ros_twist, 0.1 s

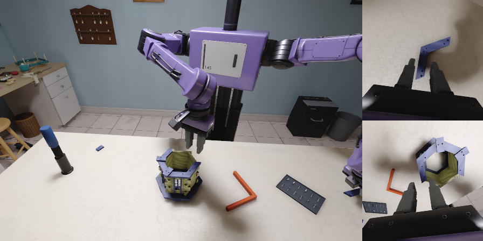R 544 52 237, 0 0 -100, -13 -99 0, 29. L 272 628 46, -38 37 -85, 77 64 -6, 34. Base. Camera 942 199 620, -74 -37 -56, -45 89 1

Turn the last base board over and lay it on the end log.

right_twist: {linear: {x: 0.000, y: 0.000, z: 0.000}, angular: {x: 0.00, y: 0.00, z: 0.00}}
right_gripper: {position: 0.029}
left_twist: {linear: {x: -0.024, y: 0.026, z: -0.061}, angular: {x: 0.00, y: 0.00, z: 0.00}}
left_gripper: {position: 0.034}
cmd_vel: {linear: {x: 0.000, y: 0.000}, angular: {z: 0.00}}
